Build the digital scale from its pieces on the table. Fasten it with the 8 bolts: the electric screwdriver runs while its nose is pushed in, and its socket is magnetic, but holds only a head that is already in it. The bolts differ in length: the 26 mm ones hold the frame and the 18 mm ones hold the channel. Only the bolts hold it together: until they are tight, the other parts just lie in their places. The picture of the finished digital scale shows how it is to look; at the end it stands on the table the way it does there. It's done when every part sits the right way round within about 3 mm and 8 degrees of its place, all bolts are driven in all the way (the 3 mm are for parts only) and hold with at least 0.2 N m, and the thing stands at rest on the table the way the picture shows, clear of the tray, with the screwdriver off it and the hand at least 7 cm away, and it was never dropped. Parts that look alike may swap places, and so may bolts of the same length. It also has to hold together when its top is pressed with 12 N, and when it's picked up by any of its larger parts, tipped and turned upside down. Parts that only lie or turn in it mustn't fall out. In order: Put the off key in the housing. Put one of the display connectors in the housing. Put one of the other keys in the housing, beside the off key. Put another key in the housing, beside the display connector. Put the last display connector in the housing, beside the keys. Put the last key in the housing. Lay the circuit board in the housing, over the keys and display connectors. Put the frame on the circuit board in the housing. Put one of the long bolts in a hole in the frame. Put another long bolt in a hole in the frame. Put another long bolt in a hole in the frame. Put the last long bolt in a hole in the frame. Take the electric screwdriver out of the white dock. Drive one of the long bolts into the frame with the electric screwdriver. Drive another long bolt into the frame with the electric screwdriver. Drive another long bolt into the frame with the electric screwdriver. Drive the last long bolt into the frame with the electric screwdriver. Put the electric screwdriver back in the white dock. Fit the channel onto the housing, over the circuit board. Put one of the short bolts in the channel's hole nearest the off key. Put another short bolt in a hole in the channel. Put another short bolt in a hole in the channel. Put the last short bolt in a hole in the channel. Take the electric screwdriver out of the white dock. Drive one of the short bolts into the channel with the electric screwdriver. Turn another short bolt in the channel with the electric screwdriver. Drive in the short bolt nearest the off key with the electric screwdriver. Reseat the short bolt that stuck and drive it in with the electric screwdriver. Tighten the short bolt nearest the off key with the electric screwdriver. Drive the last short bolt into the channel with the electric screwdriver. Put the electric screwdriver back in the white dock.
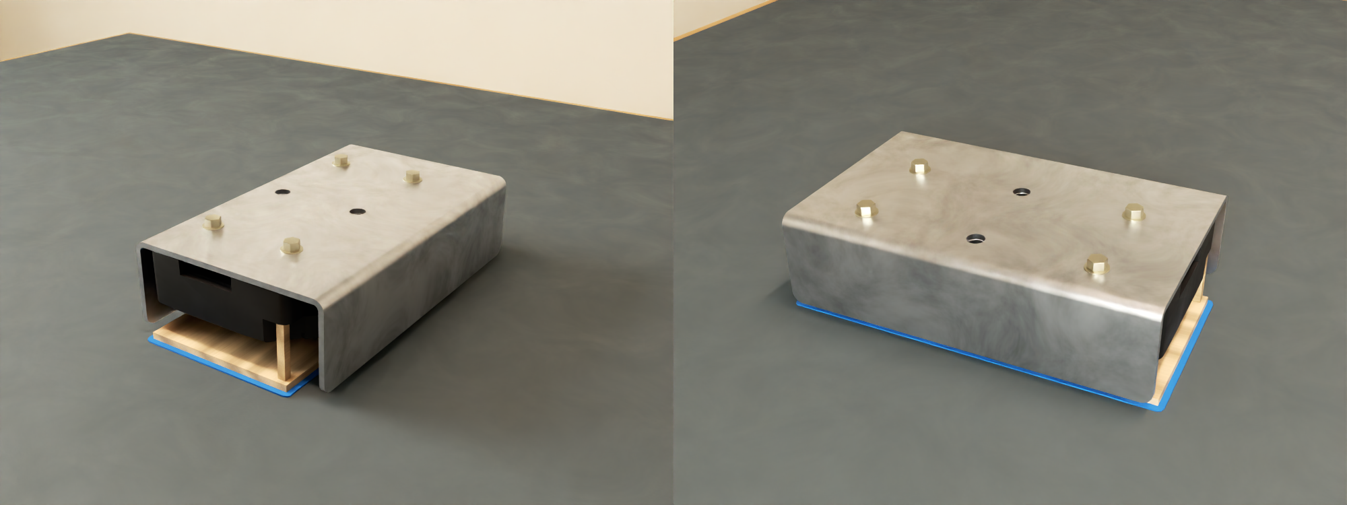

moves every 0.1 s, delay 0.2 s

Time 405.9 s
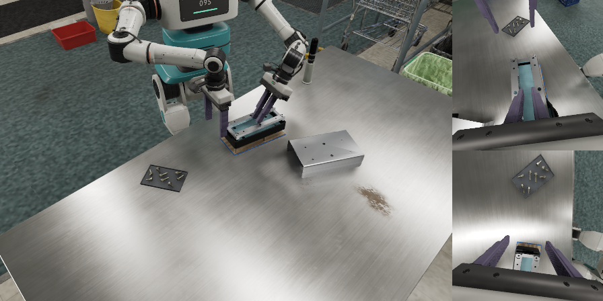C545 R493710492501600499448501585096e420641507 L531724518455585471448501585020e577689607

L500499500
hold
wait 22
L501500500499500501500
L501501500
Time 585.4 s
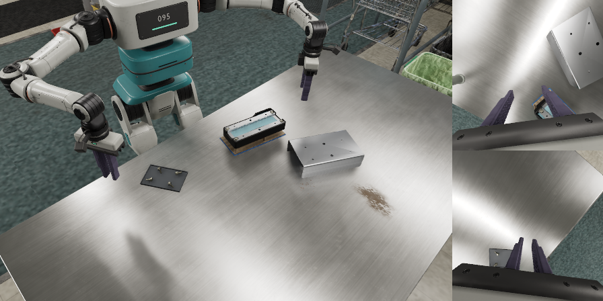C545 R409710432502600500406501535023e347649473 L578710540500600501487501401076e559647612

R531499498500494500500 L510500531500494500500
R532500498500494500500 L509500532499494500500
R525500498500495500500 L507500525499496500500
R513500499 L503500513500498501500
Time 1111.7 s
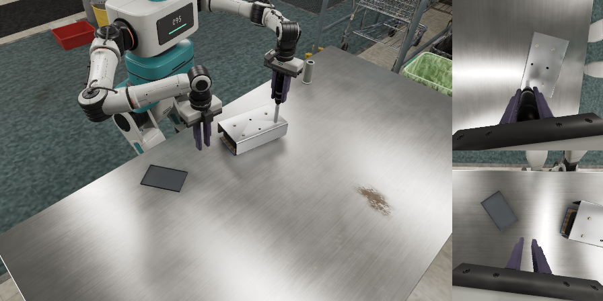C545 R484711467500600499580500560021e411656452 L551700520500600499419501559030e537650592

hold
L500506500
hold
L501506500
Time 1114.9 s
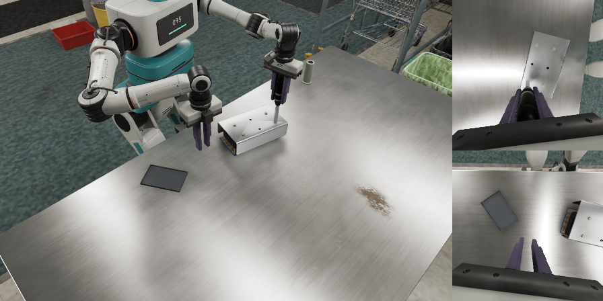C545 R484711467500600499580500560021e411656452 L551701520501600499419501559030e534661588

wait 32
L501503500
L501501500e502498503
Re500499500 L501498500
L500493501
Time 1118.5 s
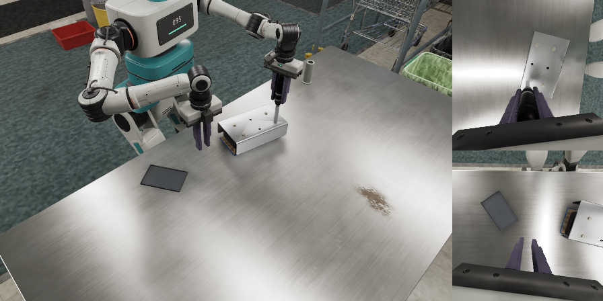C545 R484711467500600499580500560021e411657452 L551701520500600499419501559030e534660589

L499488504e504489506
L496482508e508485510
Re500500500 L492480514e510484515
L489483519e512487522
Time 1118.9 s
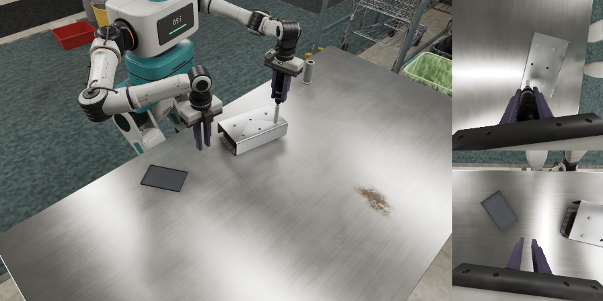C545 R484711467500600499580501560021e411657452 L551698522501600499419501559030e536655591

L487487522e512489525
L486494523e510494524
Re500497500 L489495517
L492498512e505496512
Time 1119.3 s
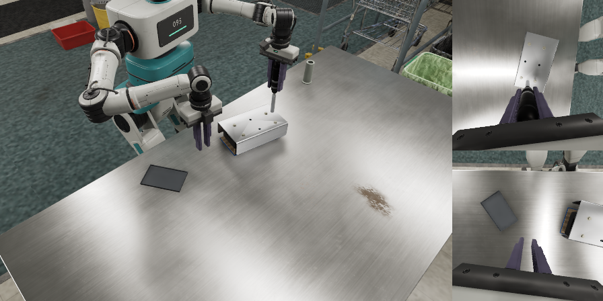C545 R484711467500600499580500560021e411655452 L546692530502600499419502559030e541651601

L496499506
hold
hold
hold
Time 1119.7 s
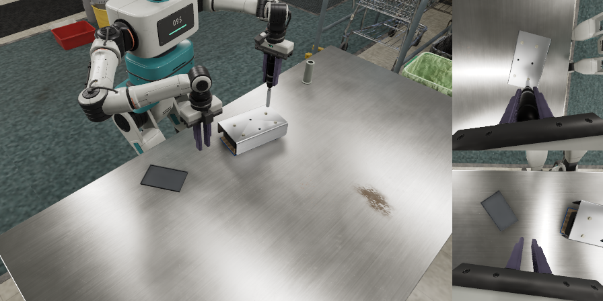C545 R484711467500600499580500560021e410655452 L544691534501600499419501559030e542650605

hold
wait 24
L500500500
L500506500
L499514500
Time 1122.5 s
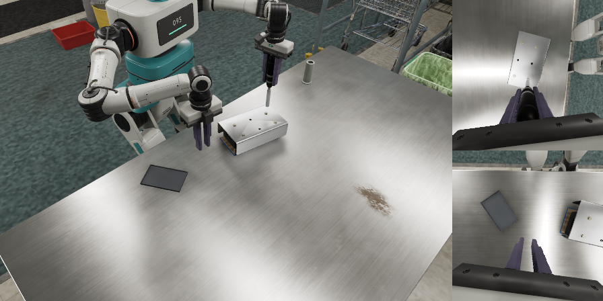C545 R484711467500600499580500560021e410655452 L544691534501600499419501559030e542650605

L499516500
L499515500
L500511500
L500507501
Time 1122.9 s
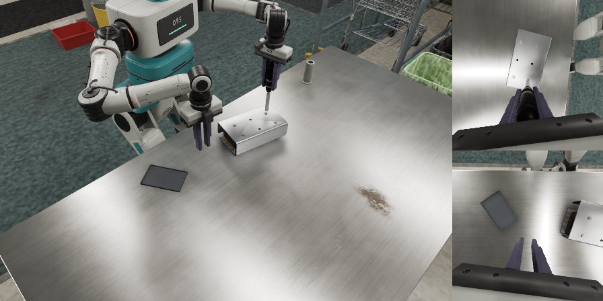C545 R484711467500600499580500560021e410655452 L543698534501600499419501559030e543654606

L500505501
L500507500
L500507500
L500507500
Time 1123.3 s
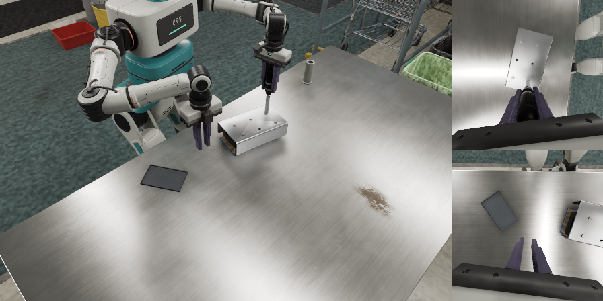C545 R484711467500600499580500560021e410655452 L543700534501600499419502559030e543655606

L500507501
L501507501
hold
L500505500
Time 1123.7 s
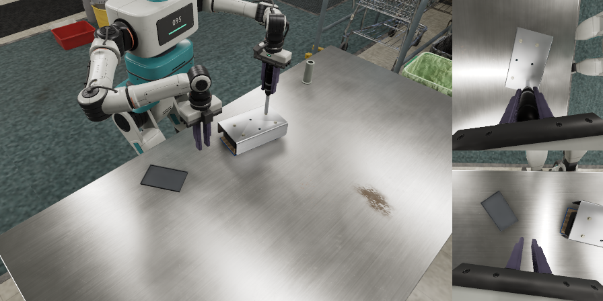C545 R484711467500600499580500560021e410655452 L543701534500600499419501559031e543656606

L500505500
L500506500
hold
hold
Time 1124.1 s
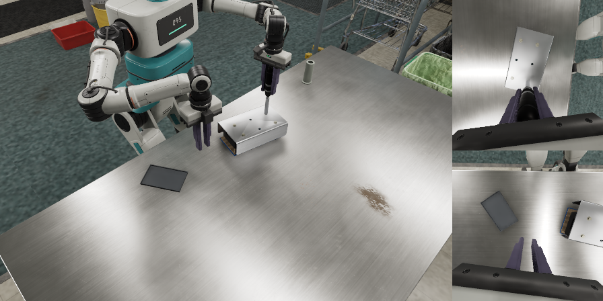C545 R484711467500600499580500560021e410655452 L543701534501600499419501559031e543656606

hold
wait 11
Le493530492
hold
hold
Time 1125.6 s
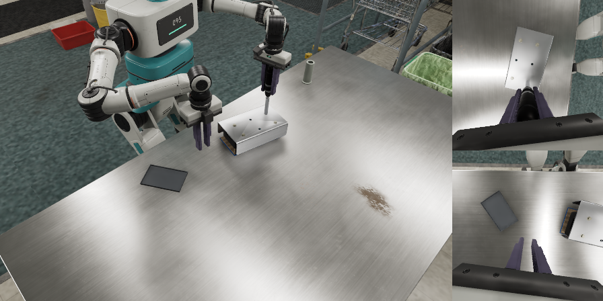C545 R484711467500600499580500560021e410656452 L543701534501600499419501559031e541661604

hold
hold
hold
hold
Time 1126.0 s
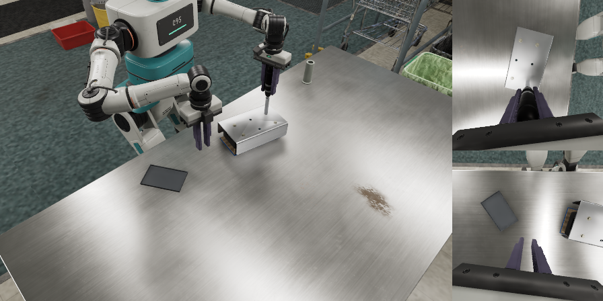C545 R484711467500600499580500560021e410656452 L543701534501600499419501559030e541663604

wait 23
L500503500
L500502500e501497502
L500498501e502491504
Re501502500 L500492501e503485505
L503487505e505482507
L507480511e506478511
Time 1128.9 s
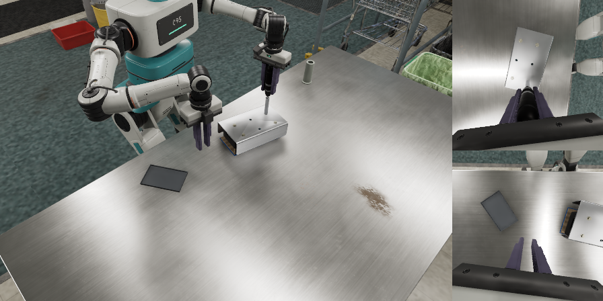C545 R484710467500600499580500560021e410656452 L543700534501600499419501559030e542659605

L513480519e507477519
L518483526e508477529
L523488534e508477537
Re500499500 L527492539e506476543
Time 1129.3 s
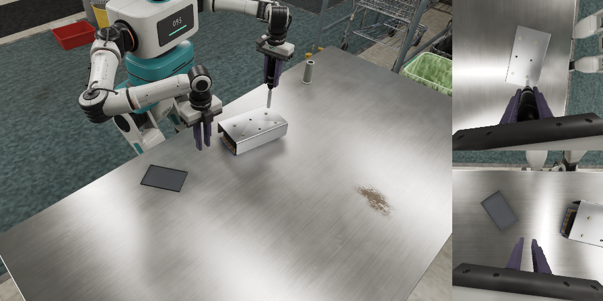C545 R484711467500600499580500560021e411656452 L547693541501600499419501559030e545650613

L528495542e502477545
L528493542e499484541
L527491541
L527493542
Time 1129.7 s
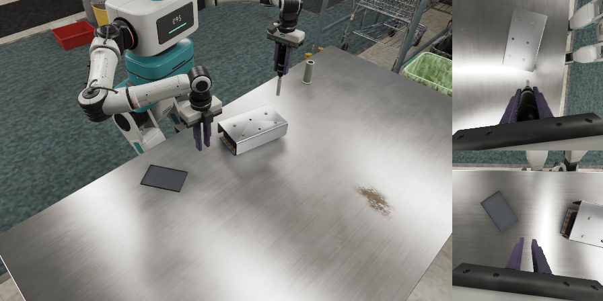C545 R484711467500600499580500560021e411656452 L559690558501600499419501559030e546641632

L529494542
L530494542e495498528
L529494543
L529494543
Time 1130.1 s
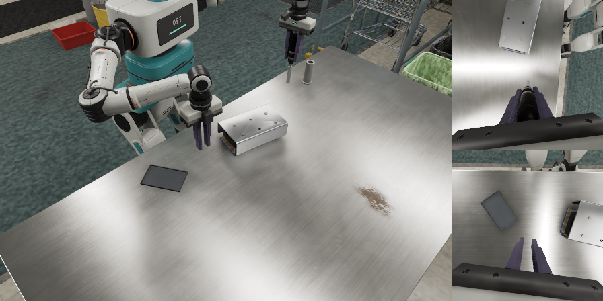C545 R484711467500600499580500560021e411656452 L571687577500600499420501559030e544641646

L529494542
L528494541
L528493541
L529494542e495495512
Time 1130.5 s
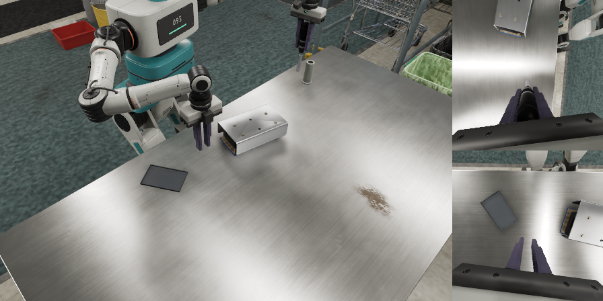C545 R484711467500600499580500560021e411656452 L584685596500600499419501559030e542641655

L527495539
L523495532
L517496524
L511497516
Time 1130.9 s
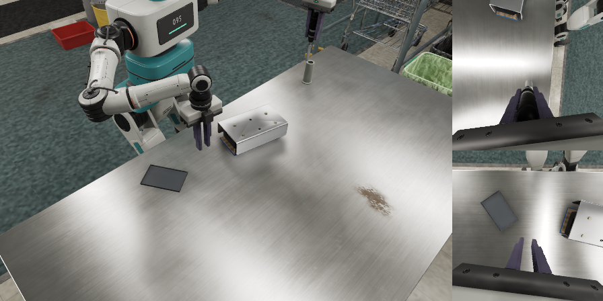C545 R484711467500600499580501560021e411656452 L596683614500600499419501559030e540639658

L506498509
hold
hold
L500499499
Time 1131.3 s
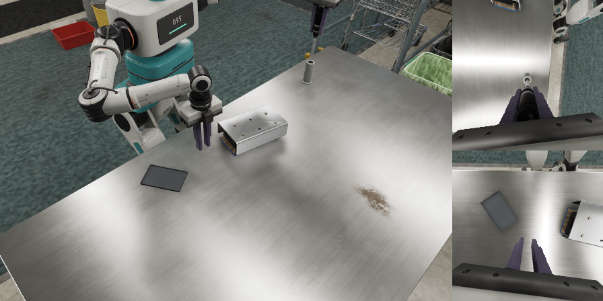C545 R484711467500600499580501560021e411656452 L600682620500600499419501559030e540639658

hold
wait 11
L500500500
L500504500
L500509500
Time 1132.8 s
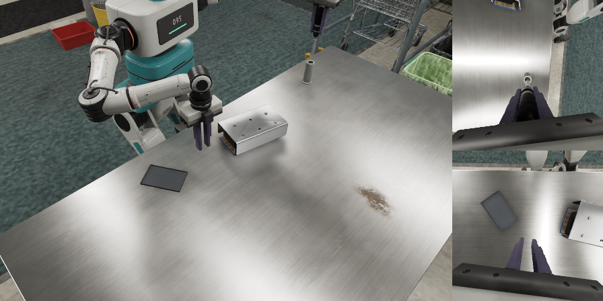C545 R484711467500600499580501560021e411656452 L600682620501600499419501559030e540639658

L500515500
L500520500
L499519500
L499516500
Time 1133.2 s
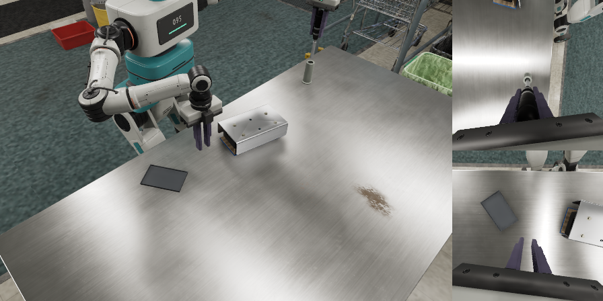C545 R484711467500600499580500560021e411656452 L600688620501600499419501559030e540642660

L499516500
L499518500
L500524500
L501530500
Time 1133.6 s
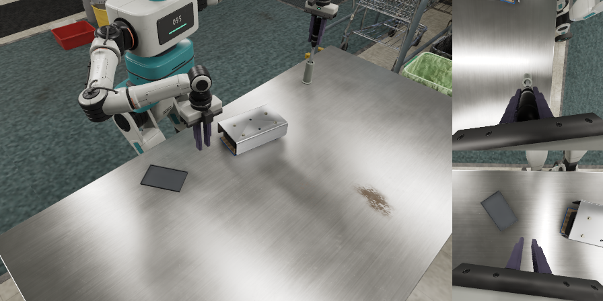C545 R484711467500600499580500560021e411656452 L600696620501600499419501559030e539645662

L500533501e498508505
L500531501
L500524501
L500517500
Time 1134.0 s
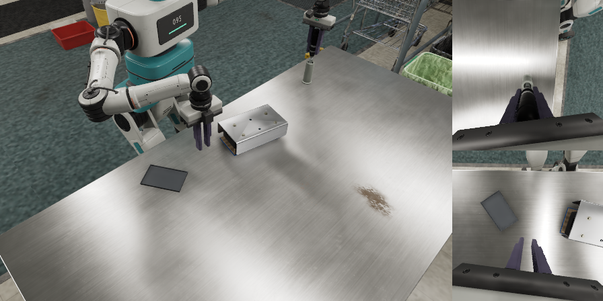C545 R484711467500600499580501560021e410655452 L600710620500600499419501559030e539649663

L500509500
L500504500
hold
hold
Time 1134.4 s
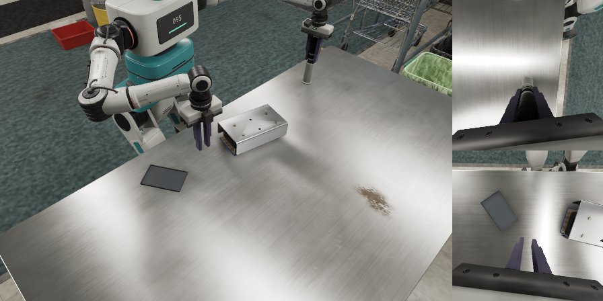C545 R484711467500600499580501560021e410656452 L600716620501600499420501559030e539651663

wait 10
L500501501500500500540
L500501501500500500540
L500501501500500500540
L500501501501500500540
L500501501501500500540
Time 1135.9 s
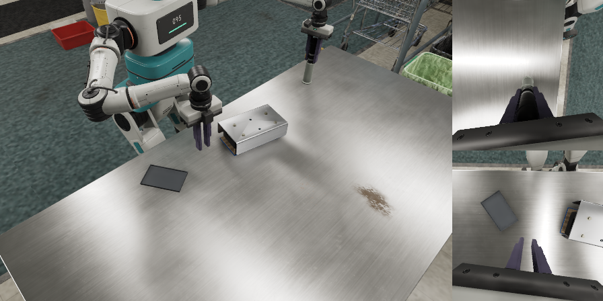C545 R484711467500600499580500560021e410656452 L600717620501600499420501559030e539651664

L500500499500500500522
hold
hold
hold
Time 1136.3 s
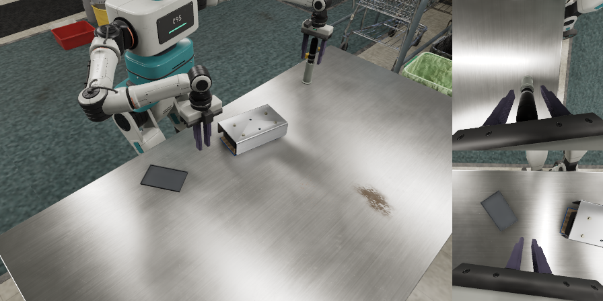C545 R484711467500600499580500560021e410656452 L600717620501600499419501559075e539651663

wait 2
L497499497
L494497493
L489494487
L485491481
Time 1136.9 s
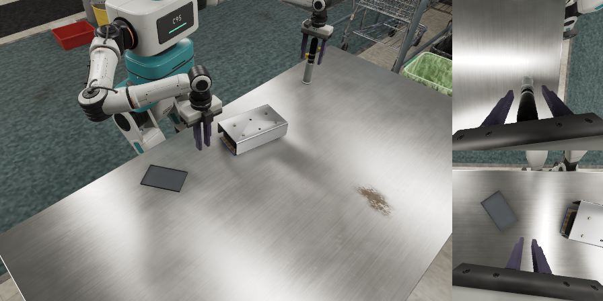C545 R484711467500600499580501560021e410656452 L600717619501600499420501559076e539651664

L482489477
L482489476
L486491480
L490494486
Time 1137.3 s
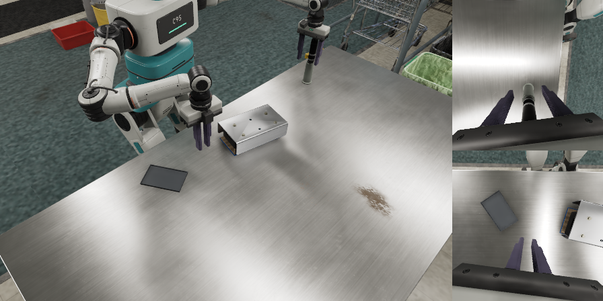C545 R484711467500600499580501560021e410656452 L593713611501600499419501559076e539650663

L495497492
hold
L500500500
hold
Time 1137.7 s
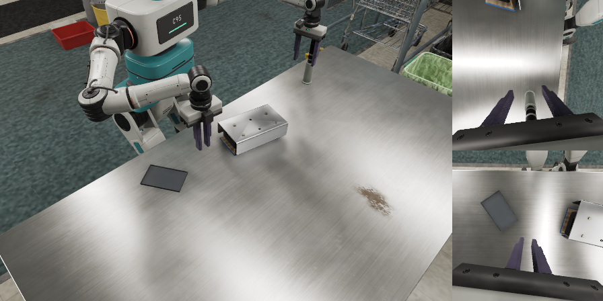C545 R484711467500600499580500560021e410656452 L589710605501600499419501559076e540650661

hold
hold
hold
hold
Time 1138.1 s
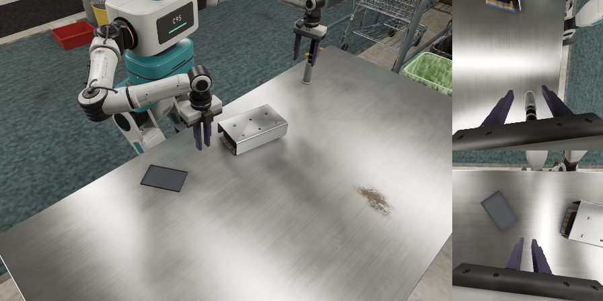C545 R484711467500600499580500560021e410656452 L589710605501600499419501559076e540650661

hold
hold
hold
hold
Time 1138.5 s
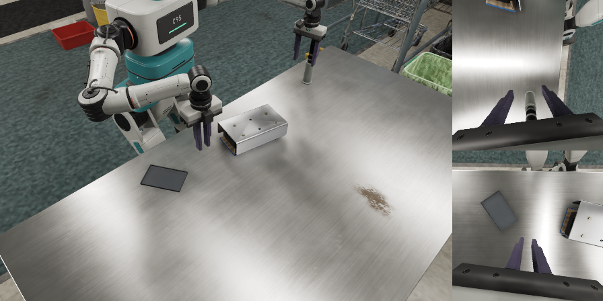C545 R484711467500600499580500560021e410656452 L589710605501600499419501559076e540650661

done
